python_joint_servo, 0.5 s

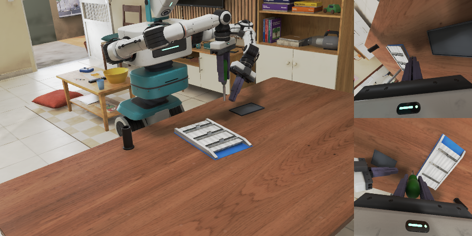R joints 107 0 -87 78 -74 96 -112, 420 70 219, 1 0 -100, 21 -98 0, 35. L joints 74 78 -88 124 111 -44 14, 384 160 89, 15 -69 -70, 34 70 -62, 2. Torso joints 283. Base. Camera 1553 -1097 722, -73 57 -39, 64 77 -7
right.servo_j([1.866, -0.005, -1.513, 1.361, -1.297, 1.680, -1.962])
right.gripper.move(0.035)
left.servo_j([1.297, 1.366, -1.544, 2.170, 1.943, -0.773, 0.252])
left.gripper.move(0.002)
torso.move(0.283)
base.move(0.000, 0.000, 0.000)

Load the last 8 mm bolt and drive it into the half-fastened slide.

right.servo_j([1.870, -0.006, -1.509, 1.357, -1.293, 1.685, -1.963])
right.gripper.move(0.000)
left.servo_j([1.327, 1.383, -1.657, 2.117, 2.228, -0.649, 0.558])
left.gripper.move(0.000)
torso.move(0.280)
